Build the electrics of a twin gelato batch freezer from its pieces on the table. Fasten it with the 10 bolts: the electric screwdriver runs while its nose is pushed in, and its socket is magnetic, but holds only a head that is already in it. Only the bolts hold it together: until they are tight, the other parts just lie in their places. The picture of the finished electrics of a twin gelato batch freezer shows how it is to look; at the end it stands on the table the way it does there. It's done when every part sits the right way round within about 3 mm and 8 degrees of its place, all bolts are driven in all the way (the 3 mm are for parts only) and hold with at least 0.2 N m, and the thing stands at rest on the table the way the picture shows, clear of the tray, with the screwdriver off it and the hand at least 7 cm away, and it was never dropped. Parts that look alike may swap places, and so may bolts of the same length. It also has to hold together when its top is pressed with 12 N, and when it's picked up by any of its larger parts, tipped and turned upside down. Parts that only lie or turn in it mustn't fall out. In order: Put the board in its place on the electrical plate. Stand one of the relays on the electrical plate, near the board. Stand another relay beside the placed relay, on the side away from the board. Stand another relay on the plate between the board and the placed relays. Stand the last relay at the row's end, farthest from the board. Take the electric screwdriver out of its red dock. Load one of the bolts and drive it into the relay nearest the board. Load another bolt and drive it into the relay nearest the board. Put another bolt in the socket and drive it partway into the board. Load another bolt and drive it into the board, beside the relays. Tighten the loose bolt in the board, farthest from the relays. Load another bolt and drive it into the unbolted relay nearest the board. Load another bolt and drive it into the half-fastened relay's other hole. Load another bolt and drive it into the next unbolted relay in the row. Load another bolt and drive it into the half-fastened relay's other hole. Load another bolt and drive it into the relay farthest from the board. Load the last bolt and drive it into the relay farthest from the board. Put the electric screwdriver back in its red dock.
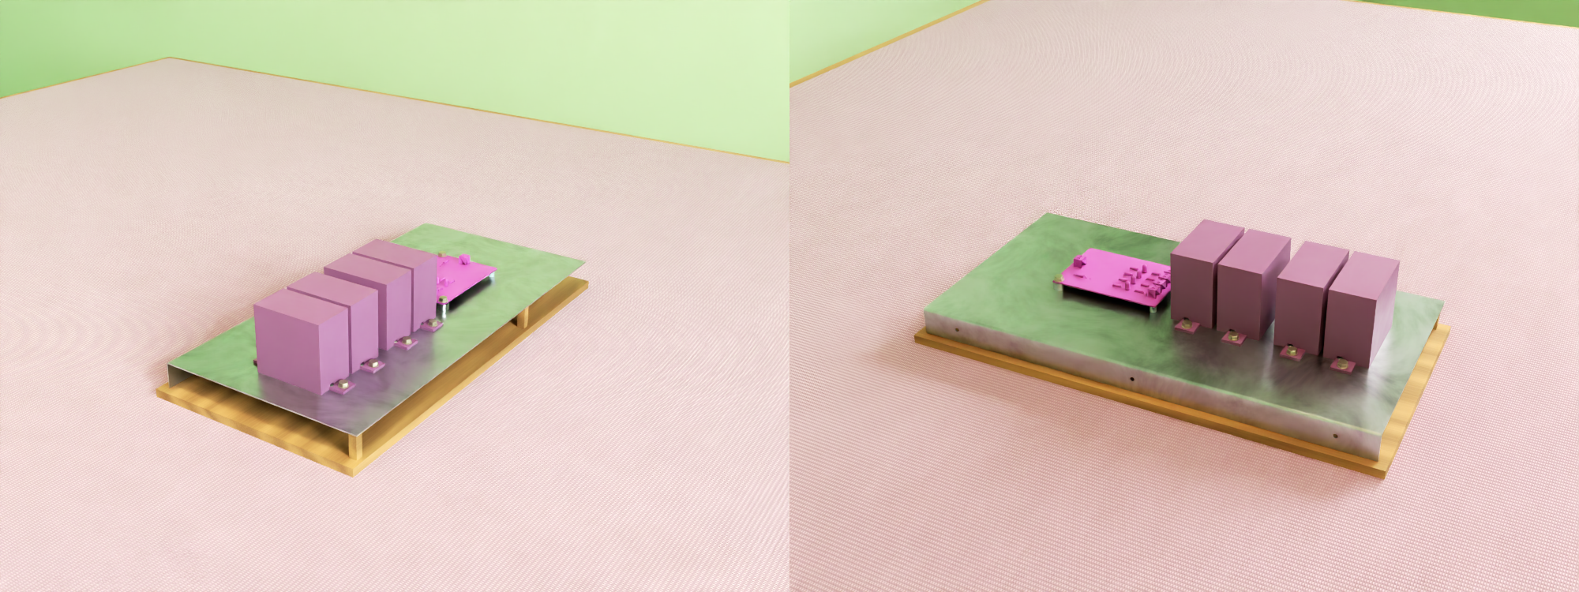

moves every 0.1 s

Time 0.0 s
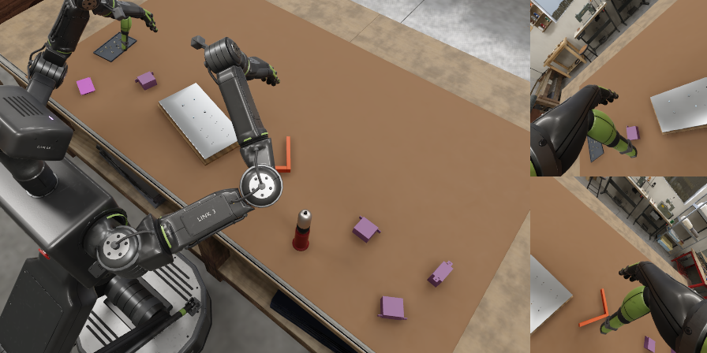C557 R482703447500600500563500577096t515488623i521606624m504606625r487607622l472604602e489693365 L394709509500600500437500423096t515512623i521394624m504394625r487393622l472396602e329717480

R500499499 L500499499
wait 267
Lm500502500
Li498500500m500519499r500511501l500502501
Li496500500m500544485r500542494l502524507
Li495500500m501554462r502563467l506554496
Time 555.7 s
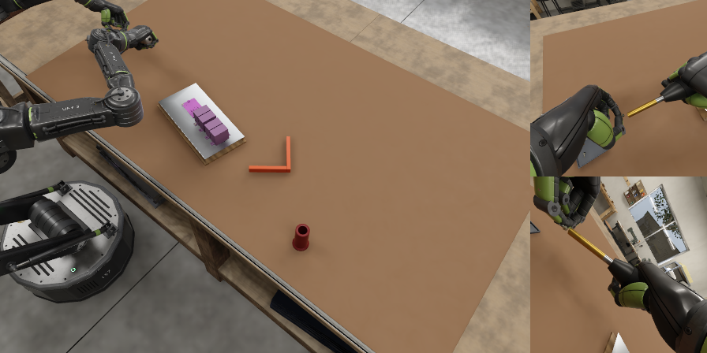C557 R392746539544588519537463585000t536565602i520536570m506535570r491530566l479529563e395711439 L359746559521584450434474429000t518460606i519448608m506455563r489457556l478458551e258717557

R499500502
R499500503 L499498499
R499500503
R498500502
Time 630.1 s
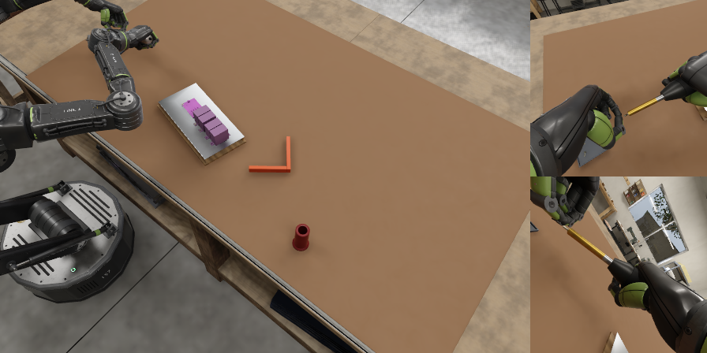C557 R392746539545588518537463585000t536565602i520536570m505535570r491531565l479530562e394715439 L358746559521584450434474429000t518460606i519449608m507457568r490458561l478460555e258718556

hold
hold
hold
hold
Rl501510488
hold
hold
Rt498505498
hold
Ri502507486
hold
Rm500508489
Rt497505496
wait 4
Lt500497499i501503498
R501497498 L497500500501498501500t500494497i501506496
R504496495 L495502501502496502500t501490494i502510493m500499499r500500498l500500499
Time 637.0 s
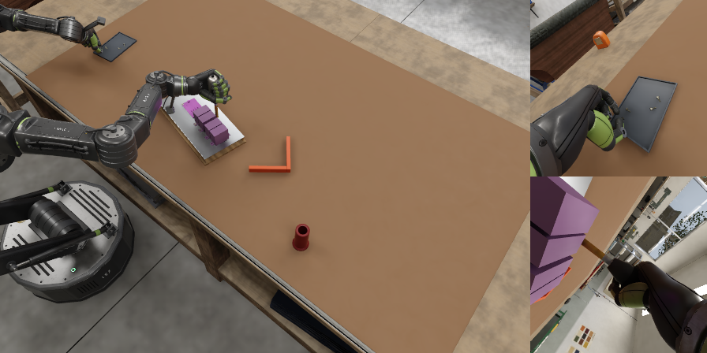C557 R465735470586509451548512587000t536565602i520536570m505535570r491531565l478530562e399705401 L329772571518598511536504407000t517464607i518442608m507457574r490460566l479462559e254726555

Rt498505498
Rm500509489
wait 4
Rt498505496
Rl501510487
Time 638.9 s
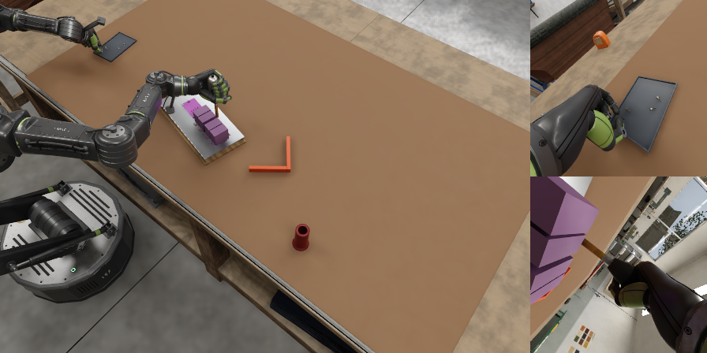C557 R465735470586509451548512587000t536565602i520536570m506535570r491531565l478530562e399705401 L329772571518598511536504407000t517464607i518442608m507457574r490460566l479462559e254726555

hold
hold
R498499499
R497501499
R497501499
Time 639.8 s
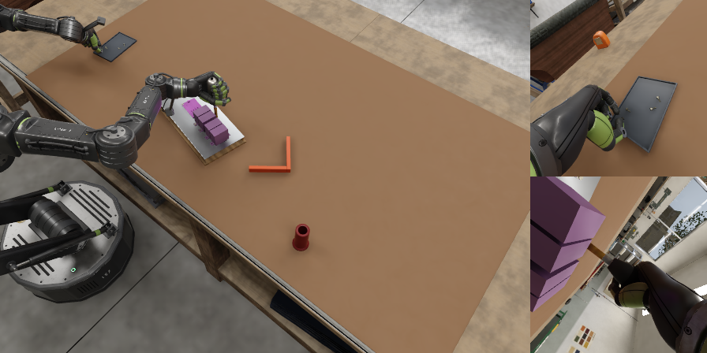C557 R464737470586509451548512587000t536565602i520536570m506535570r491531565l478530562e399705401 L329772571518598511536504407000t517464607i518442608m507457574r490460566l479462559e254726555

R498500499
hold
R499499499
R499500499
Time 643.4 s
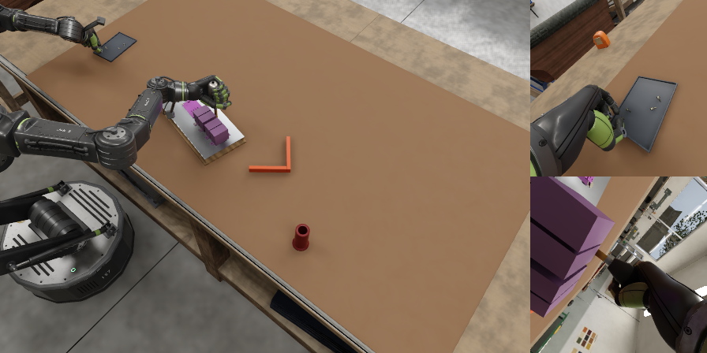C557 R464740469586511451548512587000t536565602i520536570m505535570r491531565l478530562e399707401 L329772571518598511536504407000t517464607i518442608m507457574r490460566l479462559e254726555

hold
hold
Rl501510488
hold
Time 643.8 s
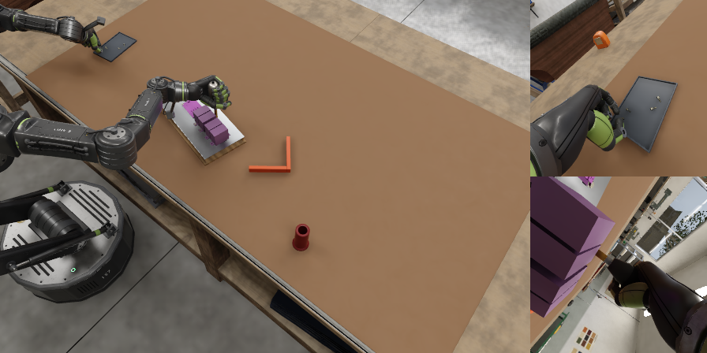C557 R464741469586511451548512587000t536565602i520536570m505535570r491531565l478530562e399707401 L329772571518598511536504407000t517464607i518442608m507457574r490460566l479462559e254726555

hold
hold
Rm500509489
hold
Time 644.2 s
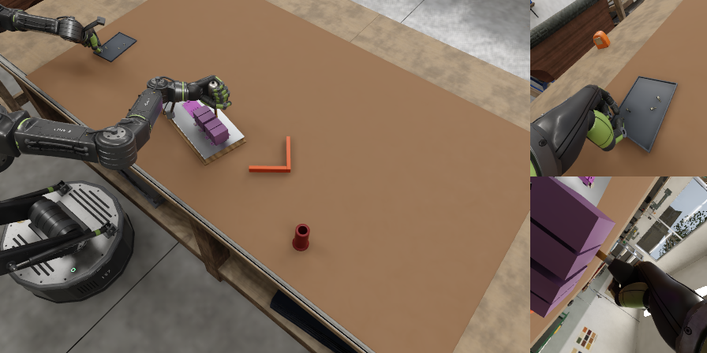C557 R464741469586511451548512587000t536565602i520536570m505535570r491531565l478530562e399707401 L329772571518598511536504407000t517464607i518442608m507457574r490460566l479462559e254726555

R499503500
hold
hold
hold
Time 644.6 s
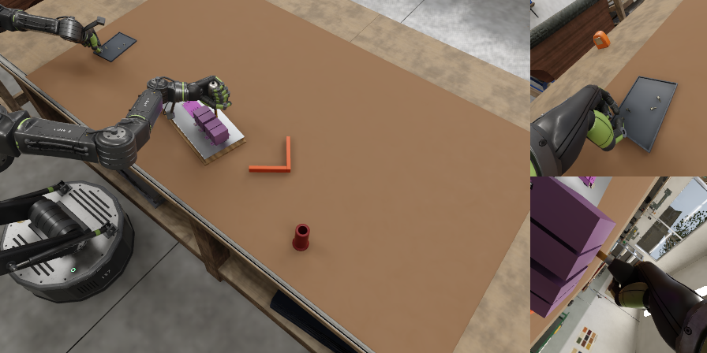C557 R464741469586511451548512587000t536565602i520536570m505535570r491531565l478530562e399707401 L329772571518598511536504407000t517464607i518442608m507457574r490460566l479462559e254726555

hold
hold
hold
hold
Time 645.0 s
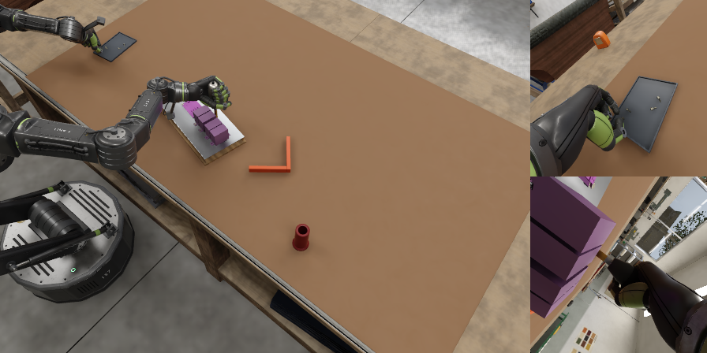C557 R464741469587511451548512587000t536565602i520536570m505535570r491531565l478530562e399707401 L329772571518598511536504407000t517464607i518442608m507457574r490460566l479462559e254726555

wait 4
Rt499505497i502508486
hold
hold
hold
R498501500
R498500500
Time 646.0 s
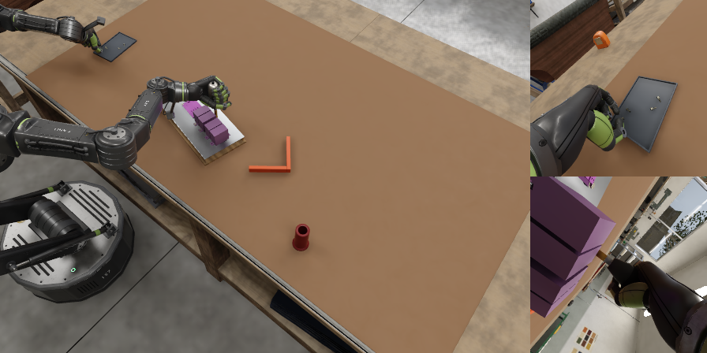C557 R464741469586511451548512587000t537565602i520536570m505535570r491531565l478530562e399707401 L329772571518598511536504407000t517464607i518442608m507457574r490460566l479462559e254726555

R498499501m500508488r500510487
R498496501
R498491501e501495503
R500484501l501511488
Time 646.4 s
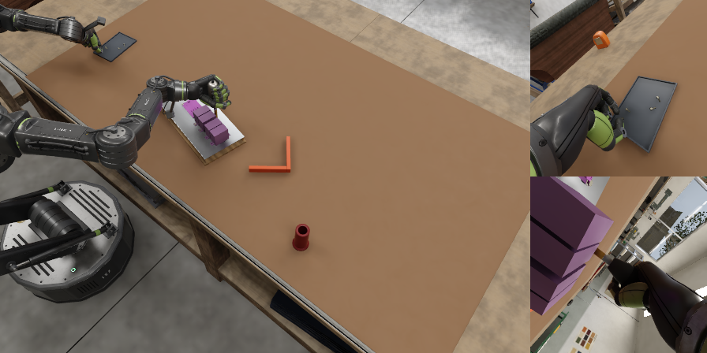C557 R464740469586510451548513587000t537565601i520536570m506535569r492531565l478530562e399706401 L329773571518598511536504407000t517464607i518442608m507457574r490460566l479462559e254726555

R501474502r499510487
R501468501
R500472501r498510487
R500480500t497505497
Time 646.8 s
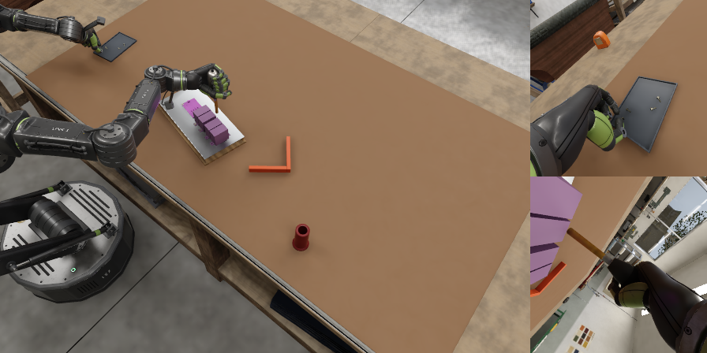C557 R465728470586509451548512587000t537565601i520536570m506535569r491531565l478530562e399703400 L329772571518598511536504407000t517464607i518442608m507457574r490460566l479462559e254726555

R499487500
Rm500509489
hold
R499498500
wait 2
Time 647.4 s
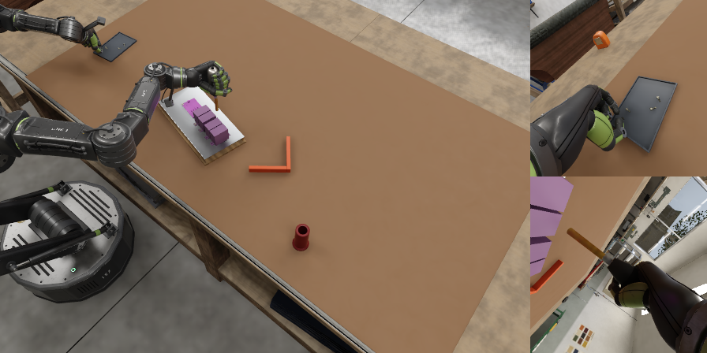C557 R465727470586509451548512587000t536566601i520536570m506535569r491531565l478530562e399702400 L329772571518598511536504407000t517464607i518442608m507457574r490460566l479462559e254726555

Ri501507486
hold
Rm499509489l501511489
hold
hold
hold
hold
hold
hold
Rl501510488
hold
hold
hold
hold
hold
hold
hold
hold
hold
hold
hold
hold
hold
Rm500509489
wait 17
Rt497505498
hold
hold
hold
hold
Rl501510487
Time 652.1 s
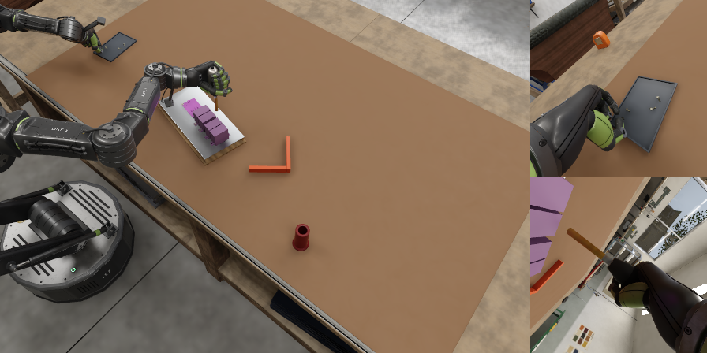C557 R465727470586509451548512587000t536565602i520536570m506535570r491531565l478530562e399702400 L329772571518598511536504407000t517464607i518442608m507457574r490460566l479462559e254726555

hold
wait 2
L499500500
Rt498506496 L500501501
Rl501510488 L501502501
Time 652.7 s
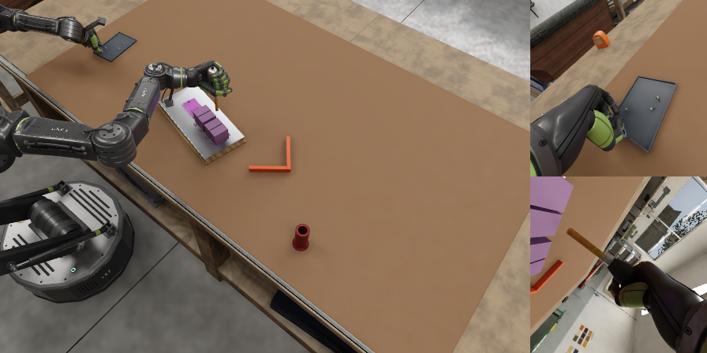C557 R465727470586509451548512587000t536565602i520536570m506535570r491531565l478530562e399702400 L329773571518598511536504407000t517464607i518442608m507457574r490460566l479462559e254726555

L502504502
L502506502
L501506501
L500505500
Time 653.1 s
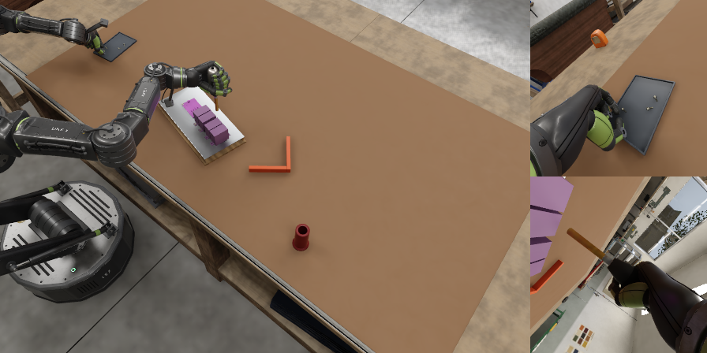C557 R465727470586509451548512587000t536565602i520536570m506535570r491531565l478530562e399702400 L331775572518598511536504407000t517464607i518442608m507457574r490460566l479462559e255727554

L499504500
L499503500
L498501501
L499500502
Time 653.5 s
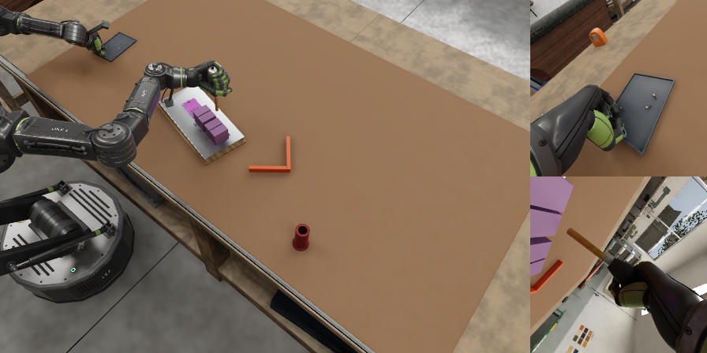C557 R465727470586509451548512587000t536565602i520536570m506535570r491531565l478530562e399702400 L331777572518598511536504407000t517464607i518442608m507457574r490460566l479462559e255728554

L499499503
Rt498505497 L500499503
Rr499510487l501510489 L500499504
Rm499509489 L501499504
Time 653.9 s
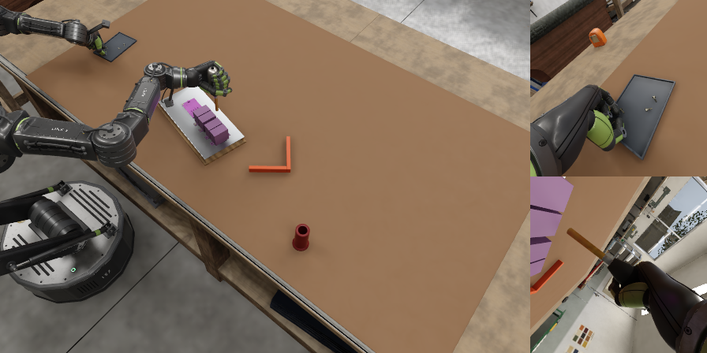C557 R465727470586509451548512587000t536565602i520536570m506535570r491531565l478530562e399702400 L331777574518598511536504407000t517464606i518442608m507457574r490460566l479462559e255728554

L502499504
L502499504
L502499504
L502499503e504496500
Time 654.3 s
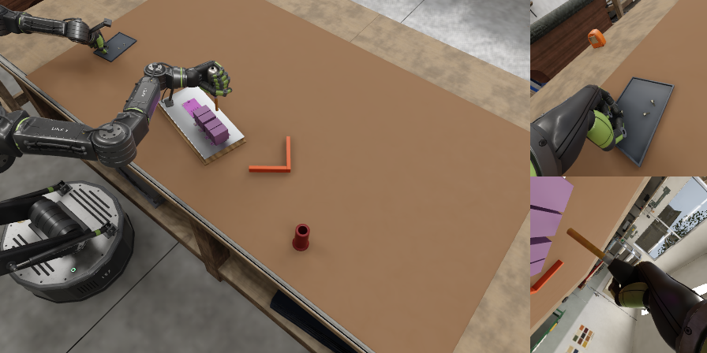C557 R465727470586509451548512587000t536565602i520536570m505535570r491531565l478530562e399702400 L332777576518598511536504407000t517464606i518442608m507457574r490460566l479462559e256728554

L502499502
L503499502
L503499501
L503499501
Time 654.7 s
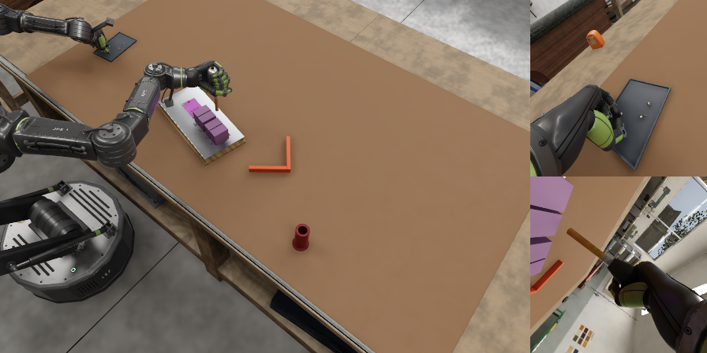C557 R465727470586509451548512587000t536565602i520536570m505535570r491531565l478530562e399702400 L334777576518598511536504407000t517464606i518442608m507457574r490460566l479462559e258727554

L503499501
L503498500
L502499499t501501500
Rm500509489 L501499498
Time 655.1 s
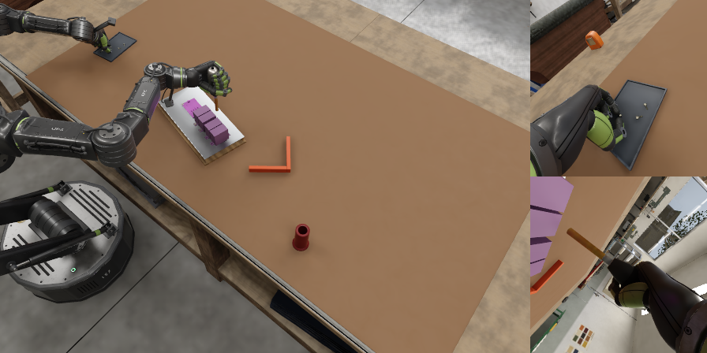C557 R465727470586509451548512587000t536565602i520536570m505535570r491531565l478530562e399702400 L336777577518598511536504407000t517464606i518442608m507457574r490460566l479462559e260727553

L500499498
L500498498
L500496498
L498494498t499499500
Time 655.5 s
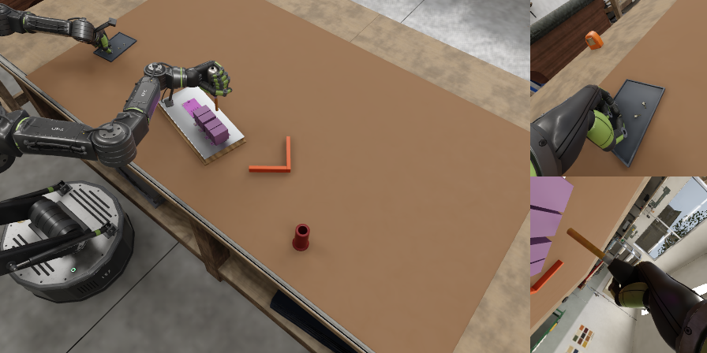C557 R465727470586509451548512587000t536565602i520536570m505535570r491531565l478530562e399702400 L336777576518598511536504407001t518465606i518442608m507457574r490460566l479462559e260727553

L496492498
L493492498
L492492498
L492493498
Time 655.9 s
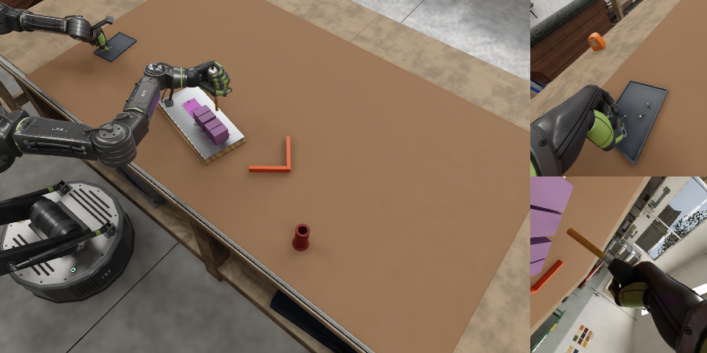C557 R465727470586509451548512587000t536565602i520536570m505535570r491531565l478530562e399702400 L334774575518598511536504407000t517464606i518442608m507457574r490460566l479462559e258726554

L493494498
L495496498
L497498499
hold
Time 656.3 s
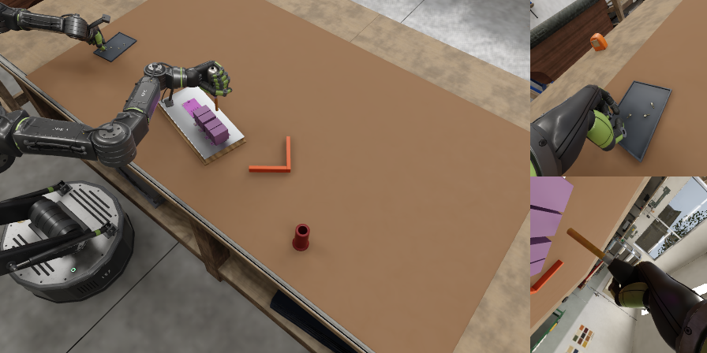C557 R465727470586509451548512587000t536565602i520536570m505535570r491531565l478530562e399702400 L333772574518598511536504407000t517464606i518442608m507457574r490460566l479462559e257725554

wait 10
Rt499505497
hold
hold
hold
hold
hold
hold
Rr498510487
hold
Rt498505497
hold
hold
Rr499510487
hold
Rt497505497
hold
L499499500500501500500
L500500501500502500500
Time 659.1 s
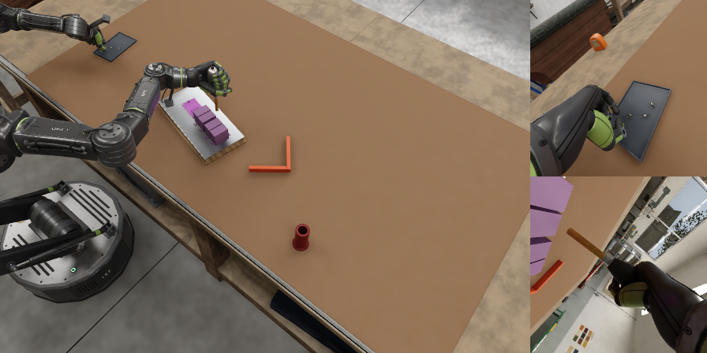C557 R465727470586509451548512587000t536565602i520536570m505535570r491531565l478530562e399702400 L333773574518598511535504406000t517464606i518442608m507457574r490460566l479462559e257725554

L500501502500503500500
L501501502500505500500
L501502502500506500500
L501503502500507499500
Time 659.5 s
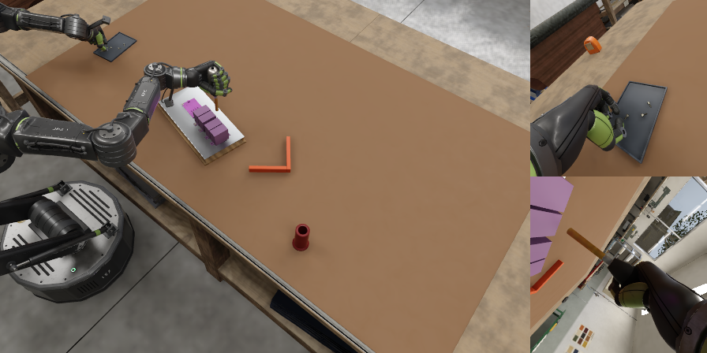C557 R465727470586509451548512587000t536565602i520536570m505535570r491531565l478530562e399702400 L334773575518598510529504404000t517464606i518442608m507457574r490460566l479462559e256725555

Rt498504497 L501503502500507499500
L501503502500507500500
Rl501511489 L501503502500506500500
L500502502500505500500
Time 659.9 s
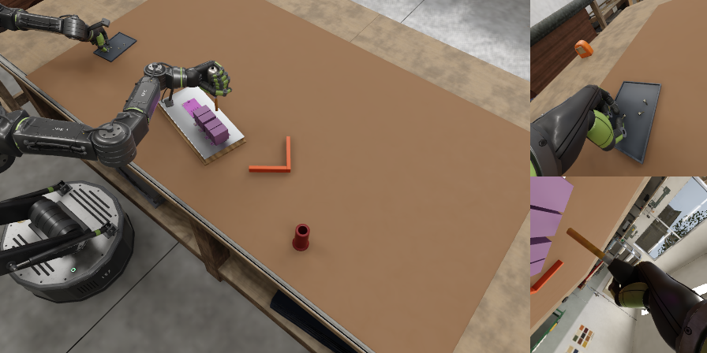C557 R465727470586509451548512587000t536565601i520536570m505535570r491531565l478530562e399702400 L335776576519598507518504402000t517464606i518442608m507457574r490460566l479462559e254726555

Rt498504498 L499502501
Rl501510488 L499502500500501499500e500498501
L499503500
L499502500
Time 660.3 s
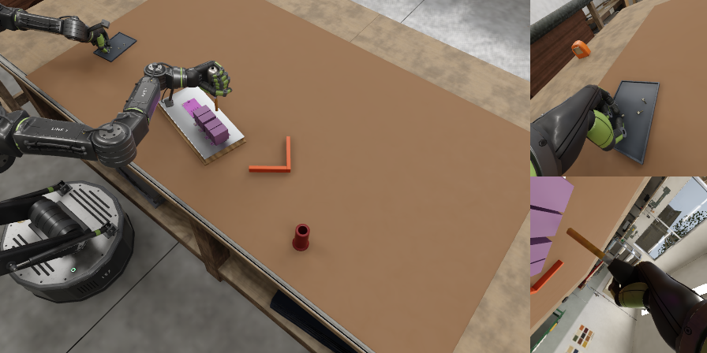C557 R465727470586509451548512587000t536565601i520536570m505535570r491531565l478530562e399702400 L335777576520598507516504401000t517464606i518442608m507457574r490460566l479462559e253725556

L499503500500500500500
Rt498504498 L499503500
L499503500
L499499500t501501501
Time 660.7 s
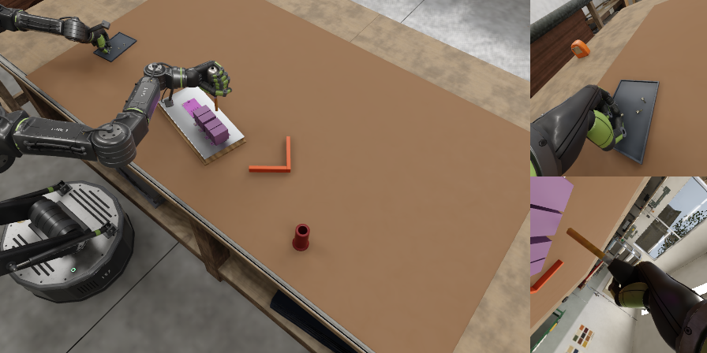C557 R465726470586509451548512587000t536565602i520536570m505535570r491531565l478530562e399702400 L335778576520598507516504401000t517463605i518442608m507457574r490460566l479462559e253726555

hold
hold
Lt500501501
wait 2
Lt500502501
L501499499
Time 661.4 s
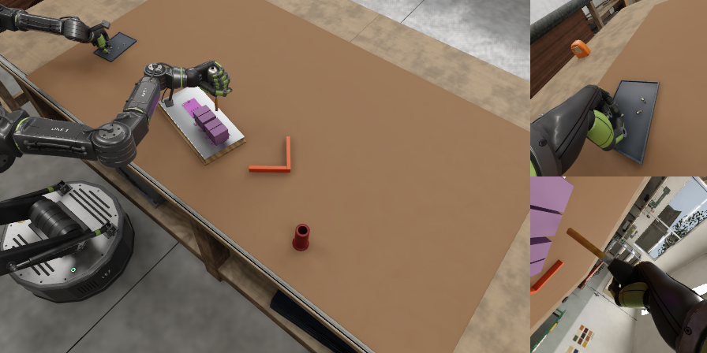C557 R465727470586509451548512587000t536565602i520536570m505535570r491531565l478530562e399702400 L335777576520598507516504401000t518464606i518442608m507457574r490460566l479462559e253726555

L502499498
L502499498
L501500498
L500502498
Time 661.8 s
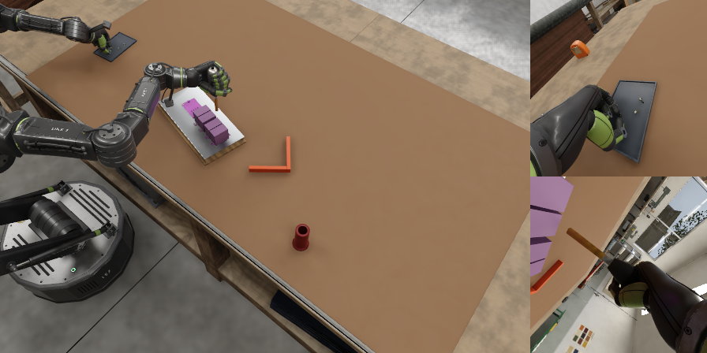C557 R465727470586509451548512587000t536565602i520536570m505535570r491531565l478530562e399702400 L336777576520598507516504401000t518465606i518442608m507457574r490460566l479462559e254726555

L499503498
Rt498505498 L498503498
hold
hold
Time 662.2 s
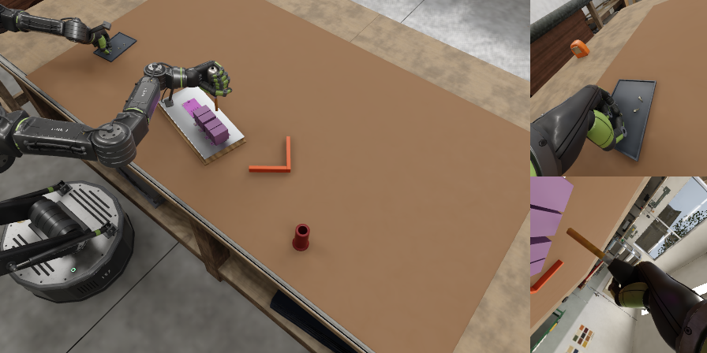C557 R465726470586509451548512587000t536565602i520536570m505535570r491531565l478530562e399702400 L336778575520598507516504401000t518463605i518442608m507457574r490460566l479462559e254726555

Lt499500502i500503500
Lt499497501i500505500
hold
Li501505500
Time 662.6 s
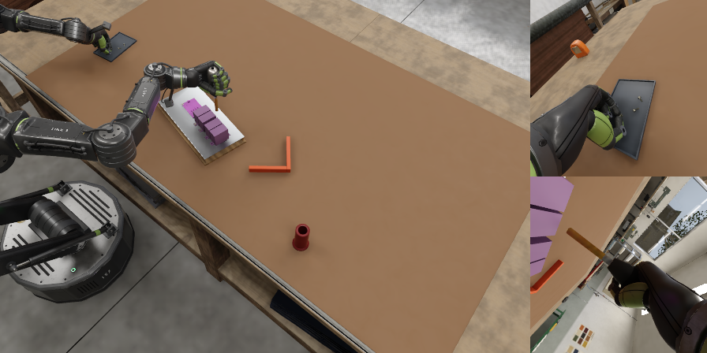C557 R465727470586509451548512587000t536565602i520536570m505535570r491531565l478530562e399702400 L336778575520598507516504401000t518461606i519446608m507457574r490460566l479462559e254726555

Lt500501500i500501499
Rt498505496 Lt500499499i500503498m500500499r500500499l500499499
Lt500497499i500503498m500500497r500500497l501500497
Rr499510487 Ll501499497
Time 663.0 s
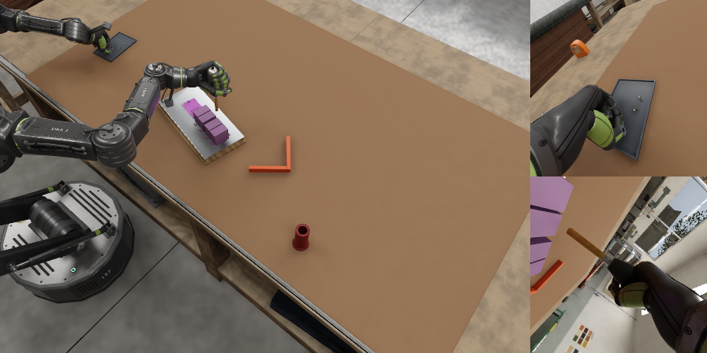C557 R465727470586509451548512587000t536565601i520536570m505535570r491531565l478530562e399702400 L336778575520598507516504401000t518461605i519448607m507457573r490460564l479461558e254726555

Rt498505497 Lm500500497r500500497
Lm500500497r500500497l500500498
Lt500497499m500500497l500500498
Rm500508489 Lm500500497r500500497l500500498
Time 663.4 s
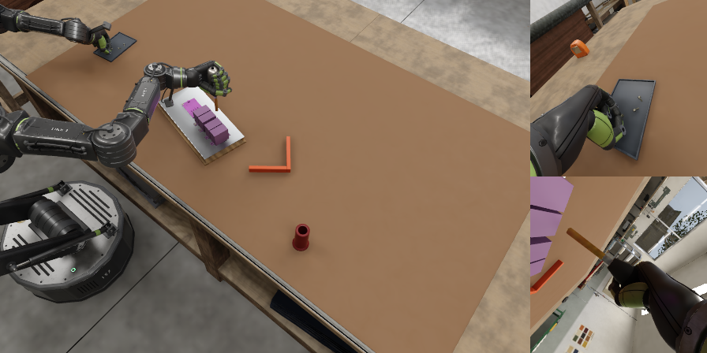C557 R465727470586509451548512587000t536566601i520536570m505535570r491531565l478530562e399702400 L336778575520598507516504401000t518461605i519447607m507457569r490460561l479461555e254726555

Rt498505498 Lm500500497l500499498
Lm500500497r500499497l500499498
R496497502501500501500 L498501501i501504498m500500497l500499498
R492496506503499503500t498505497 L498499501t500496499
